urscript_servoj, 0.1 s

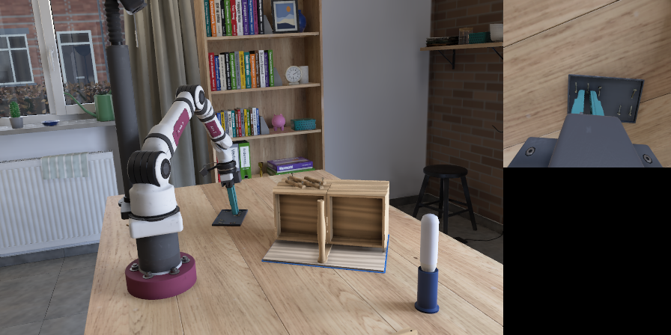R joints -59 57 77 -24 54 77, 281 408 18, 11 -6 -99, -43 -90 0, 10. Camera -18 -1036 523, 24 94 -23, 96 -26 -6
servoj([-1.0284, 0.9900, 1.3362, -0.4194, 0.9456, 1.3387])
rq_move(223)

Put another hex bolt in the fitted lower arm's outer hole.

servoj([-1.0283, 0.9956, 1.3375, -0.4174, 0.9356, 1.3429])
